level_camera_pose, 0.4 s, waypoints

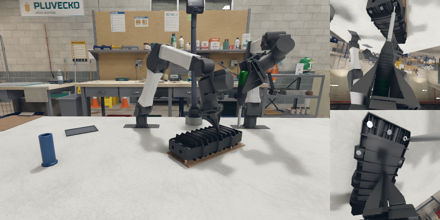R 210 226 682, 21 97 -14, 86 -25 -45, 2. L 308 83 710, -83 55 -8, 7 -3 -100, 35. Camera 312, 0 22 98, 100 0 0
R552557420521597486586475455002 L577521428417555492507497400035

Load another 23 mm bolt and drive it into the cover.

R552557421521597486586475456003 L577521428417555492507497400025
